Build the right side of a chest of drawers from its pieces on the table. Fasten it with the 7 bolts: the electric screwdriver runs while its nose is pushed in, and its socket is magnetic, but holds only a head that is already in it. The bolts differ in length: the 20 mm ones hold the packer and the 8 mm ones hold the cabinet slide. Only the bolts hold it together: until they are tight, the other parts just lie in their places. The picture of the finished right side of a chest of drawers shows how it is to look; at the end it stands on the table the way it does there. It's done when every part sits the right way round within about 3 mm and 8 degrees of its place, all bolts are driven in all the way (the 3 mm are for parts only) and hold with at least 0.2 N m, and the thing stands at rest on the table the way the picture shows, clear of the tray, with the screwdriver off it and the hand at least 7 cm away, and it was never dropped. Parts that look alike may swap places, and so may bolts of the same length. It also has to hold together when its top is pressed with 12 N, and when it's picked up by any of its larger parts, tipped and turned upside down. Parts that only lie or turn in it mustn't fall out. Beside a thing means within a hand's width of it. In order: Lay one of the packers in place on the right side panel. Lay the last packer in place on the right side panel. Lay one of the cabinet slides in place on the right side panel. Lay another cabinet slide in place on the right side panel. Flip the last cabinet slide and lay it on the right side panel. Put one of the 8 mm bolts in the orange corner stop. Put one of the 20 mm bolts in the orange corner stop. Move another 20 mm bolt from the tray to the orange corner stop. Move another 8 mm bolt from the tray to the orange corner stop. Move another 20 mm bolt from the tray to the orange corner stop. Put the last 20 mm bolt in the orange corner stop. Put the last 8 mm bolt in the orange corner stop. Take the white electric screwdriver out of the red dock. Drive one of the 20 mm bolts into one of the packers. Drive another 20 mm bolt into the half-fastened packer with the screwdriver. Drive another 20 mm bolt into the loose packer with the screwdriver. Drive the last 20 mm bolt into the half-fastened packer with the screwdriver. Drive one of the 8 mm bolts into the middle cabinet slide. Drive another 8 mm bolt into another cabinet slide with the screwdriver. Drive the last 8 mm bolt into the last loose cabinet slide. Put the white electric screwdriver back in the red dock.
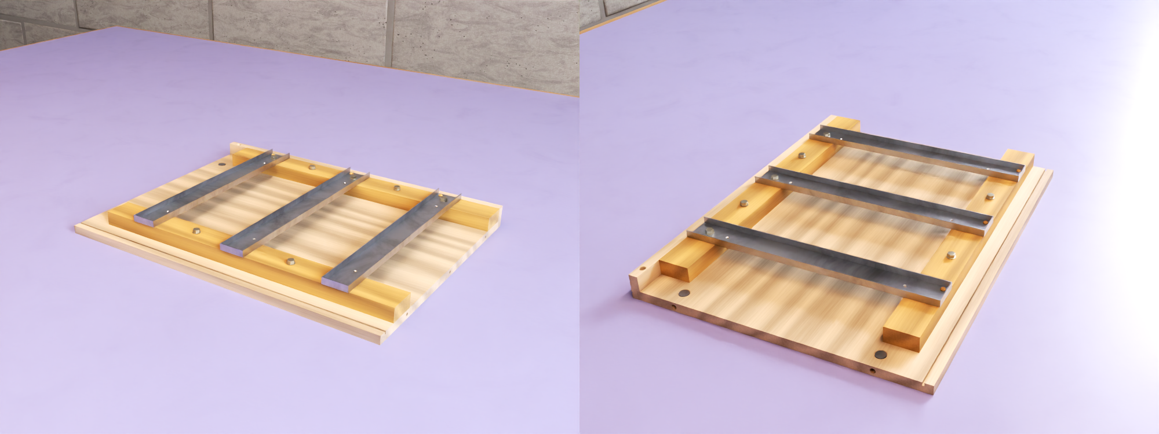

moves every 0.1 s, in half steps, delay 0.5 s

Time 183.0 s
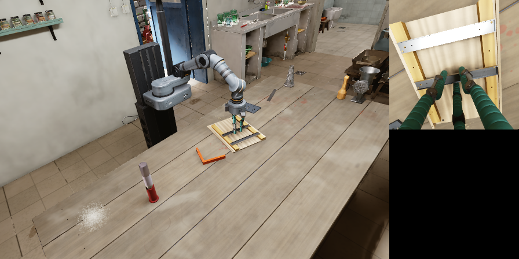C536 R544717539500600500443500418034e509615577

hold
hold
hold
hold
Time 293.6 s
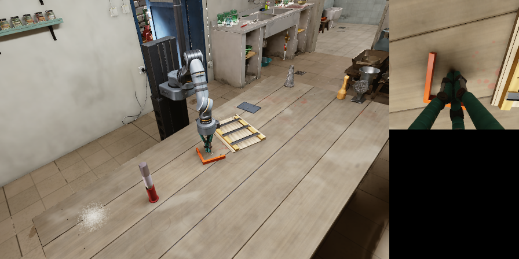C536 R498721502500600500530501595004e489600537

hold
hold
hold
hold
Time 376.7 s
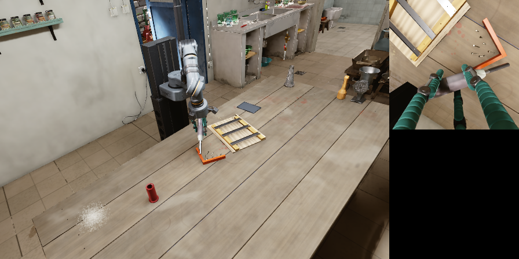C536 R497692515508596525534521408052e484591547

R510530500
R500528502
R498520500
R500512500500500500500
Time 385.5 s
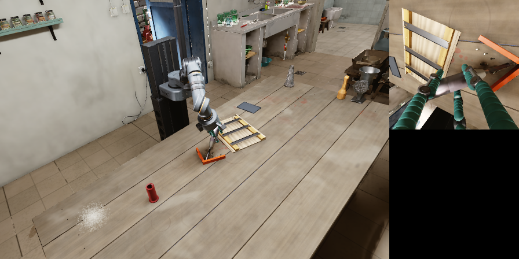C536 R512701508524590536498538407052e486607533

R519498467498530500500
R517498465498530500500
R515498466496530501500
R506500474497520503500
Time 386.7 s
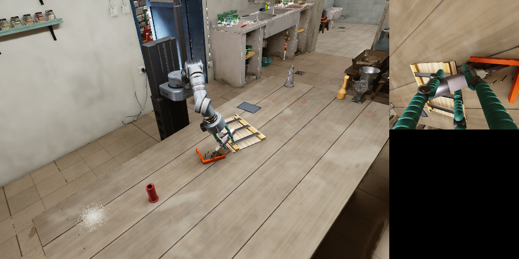C536 R523702495535592518452534419052e489610534

hold
R488502492495498505500
R486504491495498507500
R488508492492498510500
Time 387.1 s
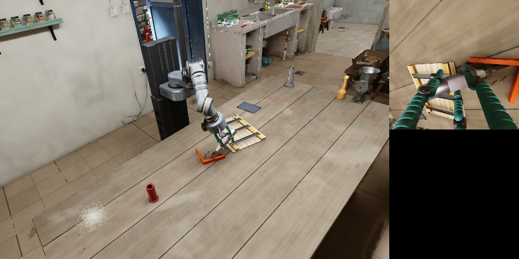C536 R523703495534592518452534419052e490610534

R490514494491498514500
R495518497488496519500
R495520497486496521500
R495522497486498521500
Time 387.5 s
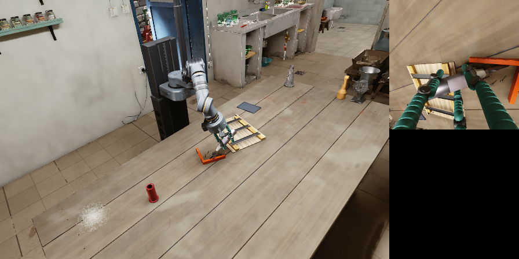C536 R523703495533593518451533419052e490610534

R495524497486498521500
R495524497486498521500
R495524497486496521500
R495524495488496519500
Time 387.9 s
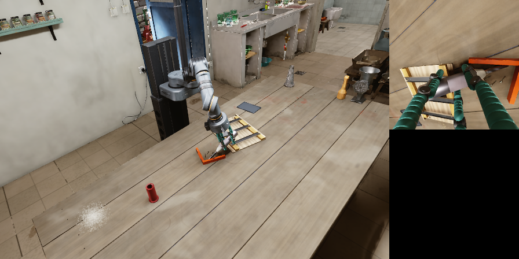C536 R525707496523596513449523417052e496609538

R494524493488498519500
R492518494489498515500
R488508492494496508500
R486502493
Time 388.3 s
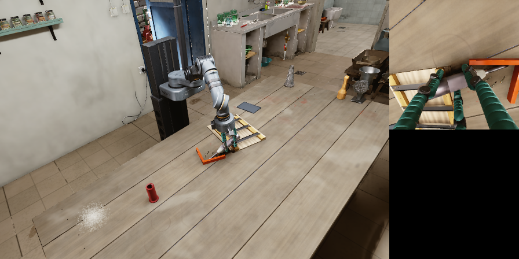C536 R527712497509599505446509416052e505610542

hold
hold
hold
R490498492
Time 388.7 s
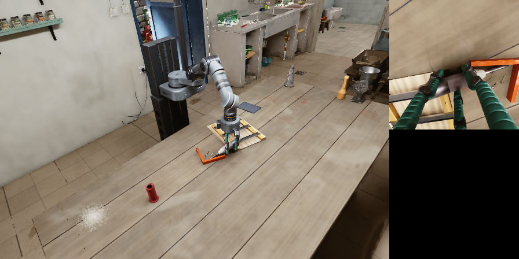C536 R528716497499600499446499416052e510612544

R493494495
R495494497
R495494497
R500494500
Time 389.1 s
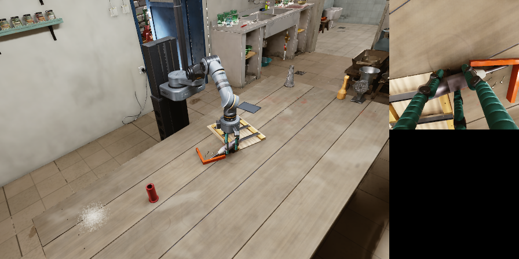C536 R528716497499600500446499416052e511612544

R503494503
R508494508
R515492513
R518486515
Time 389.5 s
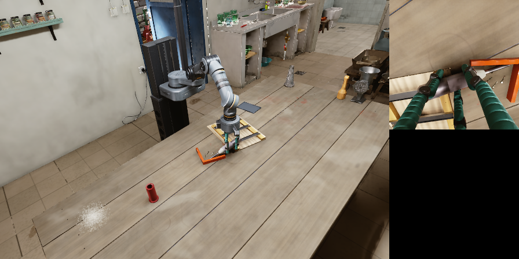C536 R529715497499600500446499416052e510611545

R518478515
R513478513
R510484510
R505492505
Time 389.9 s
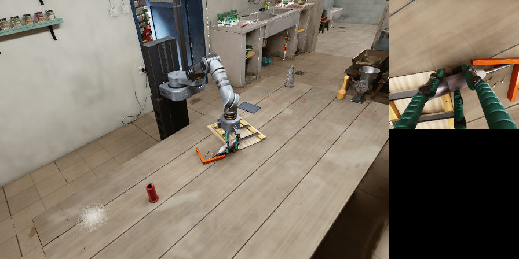C536 R530714499499600499447498415052e512610546

hold
R500496500
hold
hold
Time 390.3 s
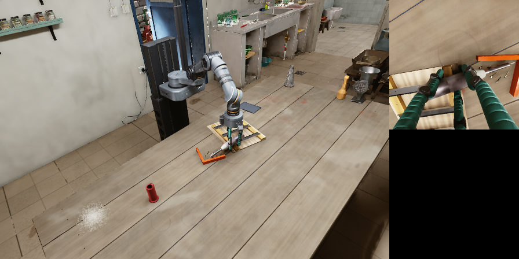C536 R533711502499600499447498415052e514608549

hold
hold
hold
hold
hold
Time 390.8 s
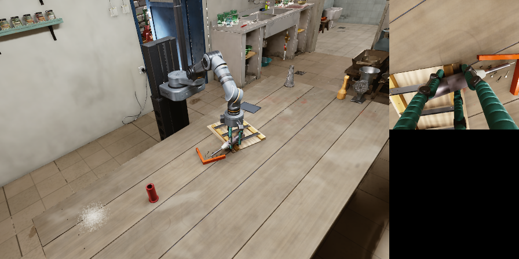C536 R534711502499600499447498415052e514607549

R500494502
R502490502
R505484503
R505474503
R505464503
R503452505502500500500
R502444508503498497500
R507442521510496492500
R515444538517494486500
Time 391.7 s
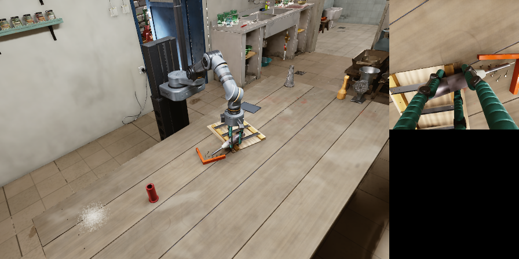C536 R534709502499600499447498415052e514607550

R527448555522492481500
R536450570528490477500
R540452577531488473500
R538454578532488470500
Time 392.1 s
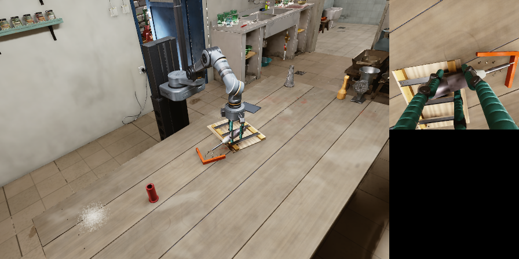C536 R535698504501600501448501415052e511601552

R535456574532488468500
R535458572532488468500
R532462569532490468500
R531464567530490469500
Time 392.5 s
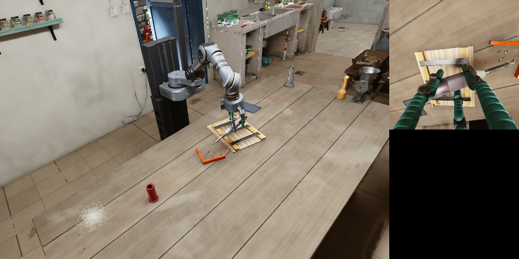C536 R542687516515597518456523414052e507596554

R529466563529490467500
R526468560529490467500
R523474558529492465500
R521478557529494465500
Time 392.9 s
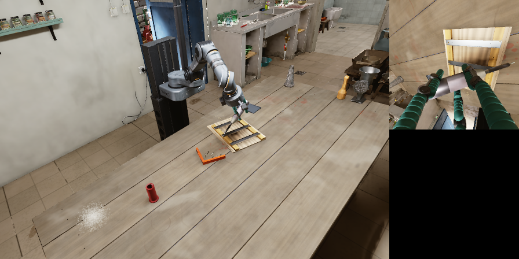C536 R550678532534584541472551419052e503595552

R518482553527494465500
R517486549526494468500
R514494542523496472500
R511504532518498478500
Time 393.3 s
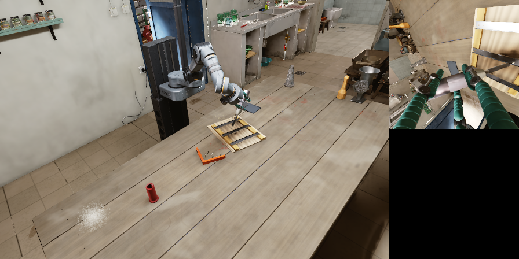C536 R555672544547566558491569428052e502596550

R507514521511498487500
R503520512505498495500
R499522506
R498522502500500500500
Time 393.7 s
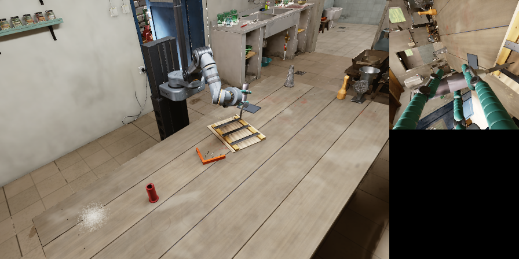C536 R559668556558539571514581443052e501601545

R498520500
R500516498
hold
R498500500
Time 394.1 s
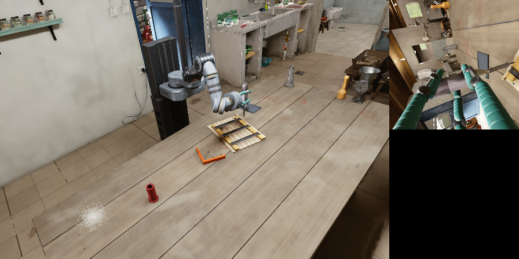C536 R561672561561526575525584451052e503608540

hold
hold
R500500500
hold
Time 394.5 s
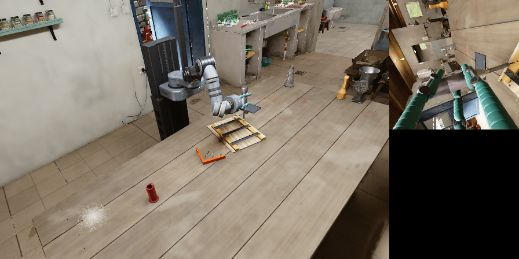C536 R561676561561526575525584451052e504610539

R500498500
hold
hold
R500500500
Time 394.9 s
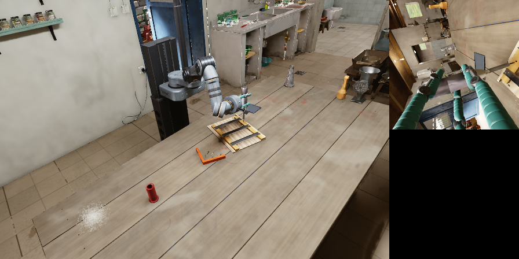C536 R561676561561526575525584451052e504610539

R500504500
R500506500
R500506498
R500504498
R500502500
R500500502
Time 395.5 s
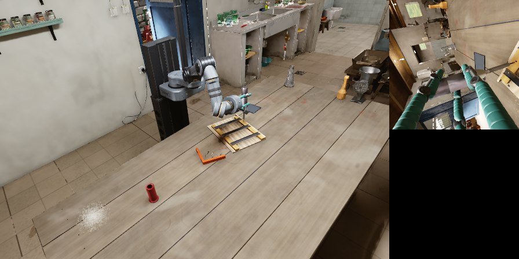C536 R561676561561526575525584451052e504611539

R501502504
hold
R500498500
R500500500
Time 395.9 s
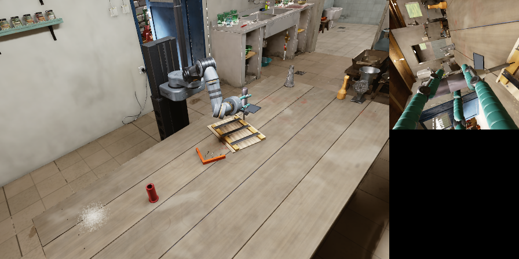C536 R561678560561526575525584451052e504612538

R500498500
hold
hold
hold
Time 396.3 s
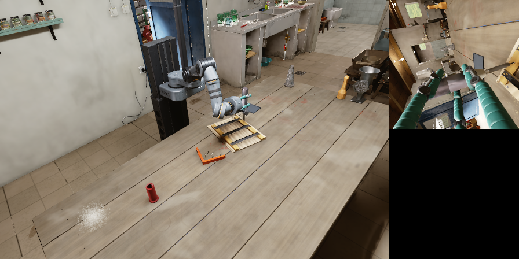C536 R561678561561526575525584451052e504612538

hold
R498498502
R496500501502500498500
R496500499
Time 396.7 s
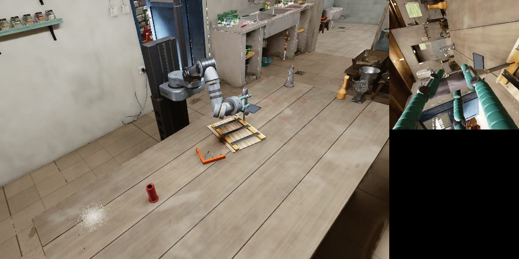C536 R561678561561526575525584451052e504611538

R500498498
R504498499
R504498501
R503498503
R499498504
R497498505
